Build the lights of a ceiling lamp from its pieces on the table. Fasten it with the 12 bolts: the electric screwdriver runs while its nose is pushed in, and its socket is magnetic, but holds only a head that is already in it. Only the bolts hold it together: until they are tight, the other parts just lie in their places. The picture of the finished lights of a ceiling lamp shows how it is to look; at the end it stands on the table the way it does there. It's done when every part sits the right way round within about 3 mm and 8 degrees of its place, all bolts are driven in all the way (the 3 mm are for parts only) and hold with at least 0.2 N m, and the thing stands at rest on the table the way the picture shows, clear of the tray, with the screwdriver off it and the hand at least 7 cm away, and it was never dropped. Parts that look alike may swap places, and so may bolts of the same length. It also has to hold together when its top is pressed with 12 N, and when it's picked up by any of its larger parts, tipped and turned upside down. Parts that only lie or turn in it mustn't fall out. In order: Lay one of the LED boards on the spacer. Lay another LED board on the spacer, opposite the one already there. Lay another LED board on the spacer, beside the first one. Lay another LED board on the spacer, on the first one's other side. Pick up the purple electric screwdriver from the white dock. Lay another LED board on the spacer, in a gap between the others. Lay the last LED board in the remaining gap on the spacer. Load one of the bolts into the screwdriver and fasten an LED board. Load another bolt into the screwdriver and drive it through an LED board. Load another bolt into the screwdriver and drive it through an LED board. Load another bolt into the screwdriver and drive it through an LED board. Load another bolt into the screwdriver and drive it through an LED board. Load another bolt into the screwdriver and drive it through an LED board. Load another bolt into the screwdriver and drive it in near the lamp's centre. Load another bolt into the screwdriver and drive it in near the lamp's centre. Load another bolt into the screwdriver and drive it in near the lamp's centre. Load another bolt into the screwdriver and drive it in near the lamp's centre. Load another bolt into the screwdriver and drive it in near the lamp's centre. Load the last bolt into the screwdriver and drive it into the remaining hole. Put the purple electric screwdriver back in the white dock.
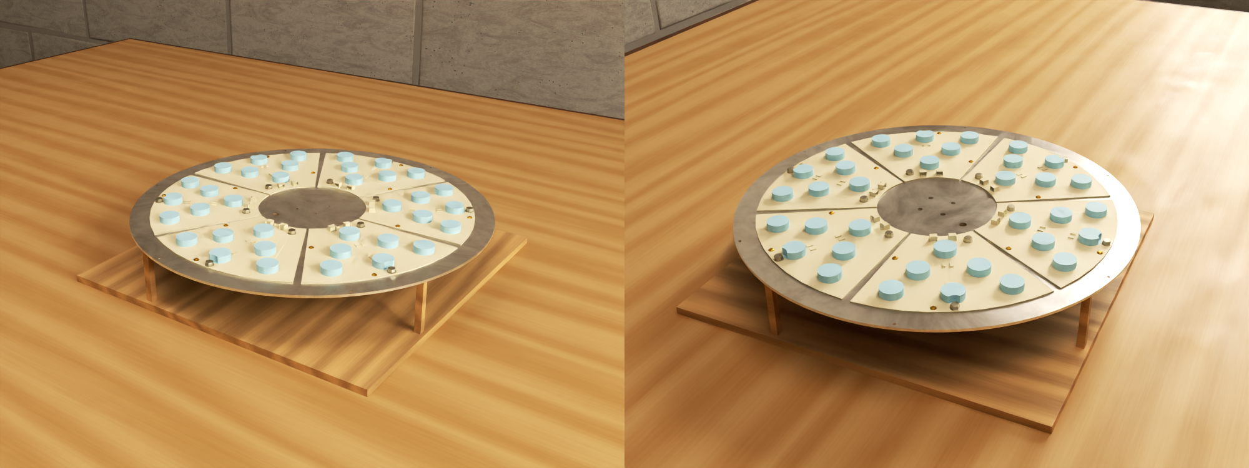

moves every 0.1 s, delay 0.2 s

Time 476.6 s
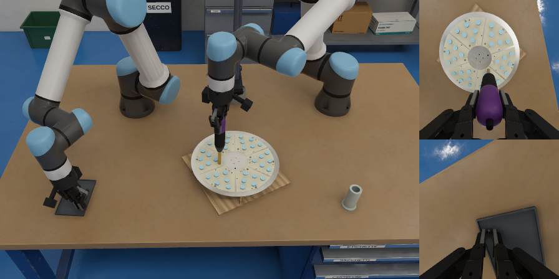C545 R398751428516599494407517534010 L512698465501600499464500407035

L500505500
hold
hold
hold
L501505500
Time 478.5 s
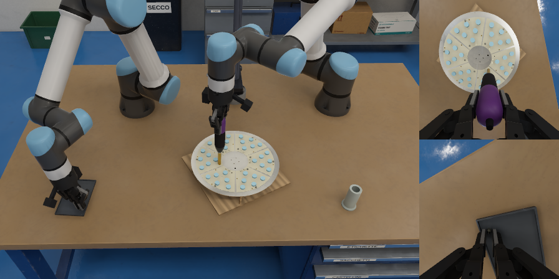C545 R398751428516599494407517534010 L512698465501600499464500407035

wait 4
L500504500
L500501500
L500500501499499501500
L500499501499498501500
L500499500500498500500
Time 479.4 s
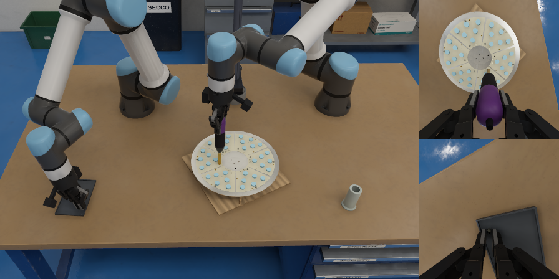C545 R398751428516599494407517534010 L512697465501600499465500406035

L500498500500498500500
L500498500
L500497500
L500495500
L500495500
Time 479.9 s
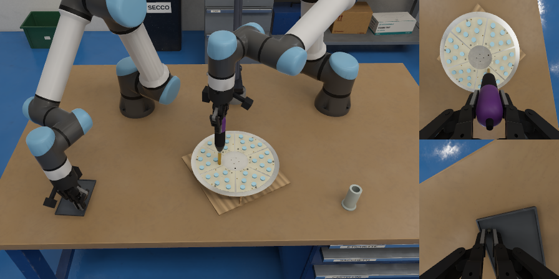C545 R398751428516599494407517534010 L512697466501600499467499405035

L500496500
hold
hold
hold
hold
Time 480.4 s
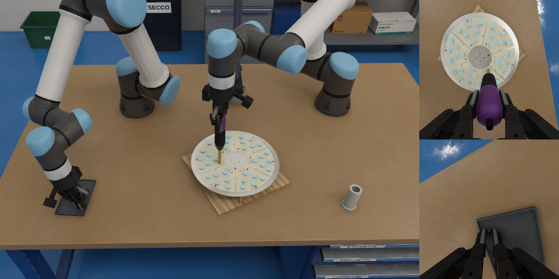C545 R398751428516599494407517534010 L512696466501600499467499405035

hold
R500501500500500500490
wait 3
R500500500
R500496500
R500494500500500501500
R499495500500498502500
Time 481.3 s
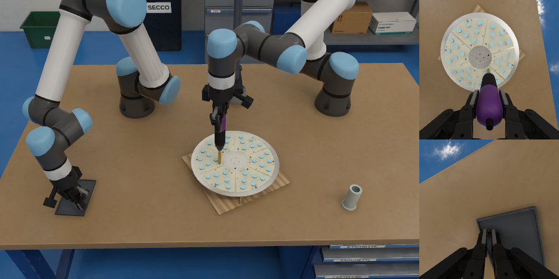C545 R398751428516599494407517534006 L512696466501600499467499405035

R498498500501496504500
R497499500502492507500
R497499500503489508500
R497499499502489509500
R497500499501491508500
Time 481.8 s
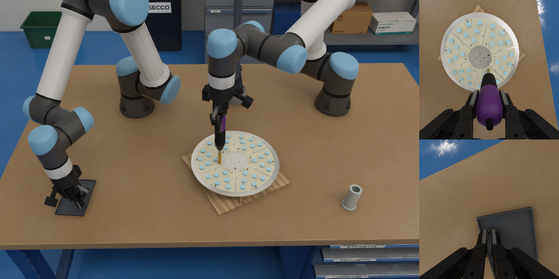C545 R397750428509600497404509525006 L512696466501600499467499405035

R498501500501495505500
R499503500501498502500
R499505500500499501500
R500506500
hold
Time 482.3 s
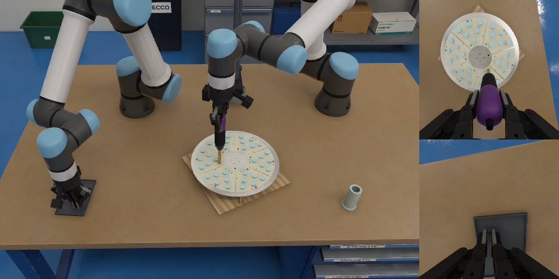C545 R396750428499600500401499514006 L512696466501600499467499405035

hold
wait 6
R500500500500500500514
R500500500500500500504
R500499501
R500495501500501500500
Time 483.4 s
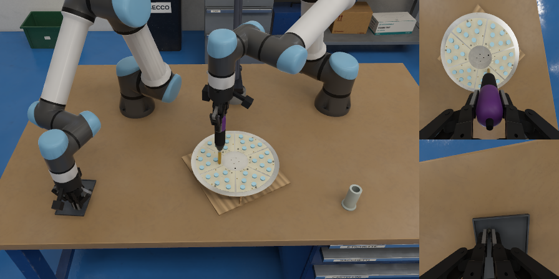C545 R396751428499600500401499514020 L512696466501600499467499405035

R501492502500503500500
R502493504500508500500
R502496505501511499500
hold
R500499501500502500500
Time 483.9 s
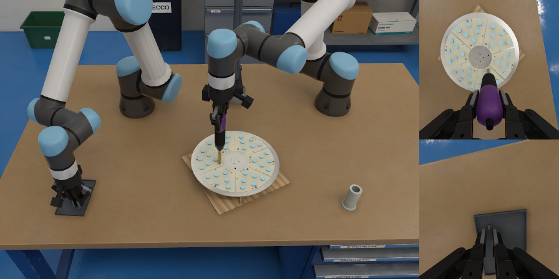C545 R397749429499600500403499522010 L512696466501600499467499405035

hold
R500500500
R500501500500500500503
hold
R500500500500500500494
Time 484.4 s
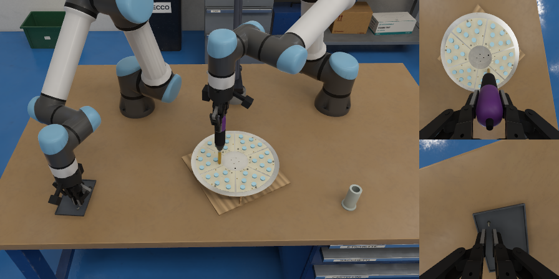C545 R397748429499600500403499526011 L512696466501600499467499405035

hold
hold
hold
hold
hold
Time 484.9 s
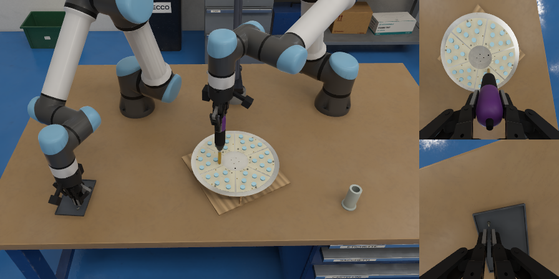C545 R397748429499600500403499526006 L512696466501600499467499405035

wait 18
R500502500500499500500
R500504500500497500500
R500505500500497500500
R500505500500498500500
R500504500
R500504500
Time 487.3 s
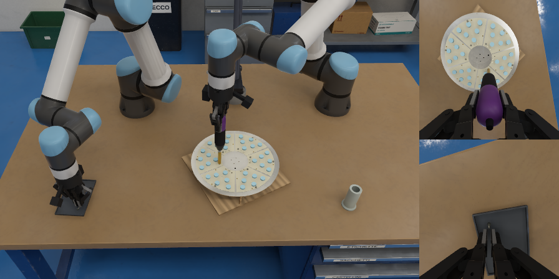C545 R397750429499600500403499523006 L512696466501600499467499405035

R500503500
R500503500
hold
hold
hold
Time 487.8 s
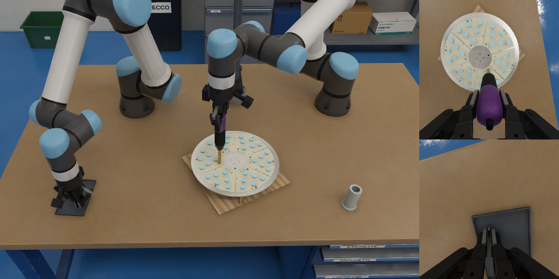C545 R397752429499600500403499522006 L512696466501600499467499405035

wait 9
R500500499
R499500499
R499500499
R498500498
hold
R499500500500500500494
R500500500
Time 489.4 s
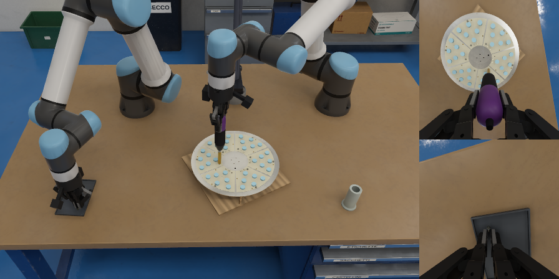C545 R396752429499600500403499522006 L512696466501600499467499405035

hold
hold
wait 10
R500499500 L500498500
R500495500 L500494499
R502489500499498500500 L500488498
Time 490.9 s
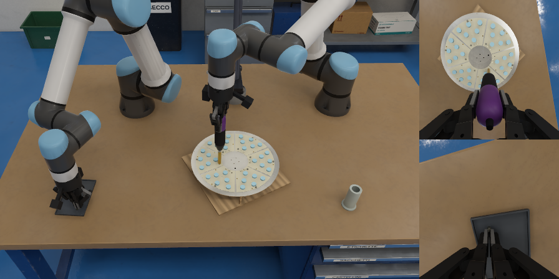C545 R396752429499600500403499522002 L512696466501600499467499405035

R510484501497494501500 L499478494
R521481502494489501500 L499470490
R533481502490482501500 L498464483500501501500
R542482502487476500500 L498461478
R546484503485473499500 L498461475500501500500
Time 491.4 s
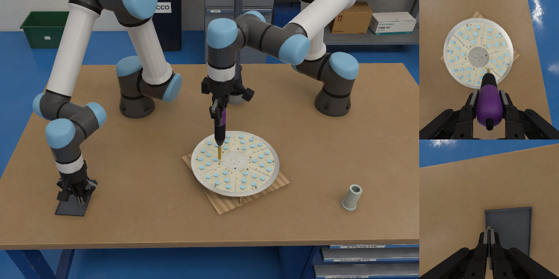C545 R405743429499600490400499505002 L511683461500600499467499406035

R547486504484471497500 L497463475
R548487504484470494500 L497467477500501500500
R549487504485471492500 L498474481
R550487505486470491500 L499482484
R549487506487470489500 L499490489
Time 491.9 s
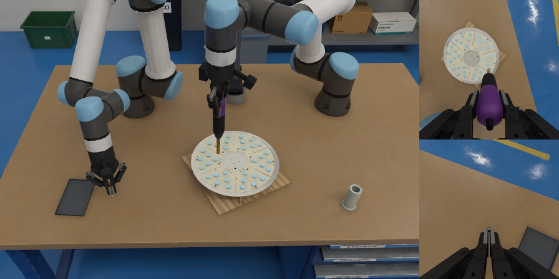C545 R432735431517592466412498453002 L510664448500600499465499406035

R550486506488470487500 L499498494500501500500
R550486506489470486500 L499504498
R549486507491470484500 L500504499
R549485507492470483500
R549485507494470483500
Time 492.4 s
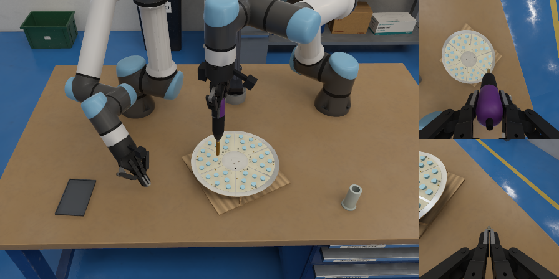C545 R459728435556577468451499413002 L510663445500600499464499407035

R549485507496470483500
R549485507498469482500
R548485508500469482500
R546486509503470482500
R544487509504471483500
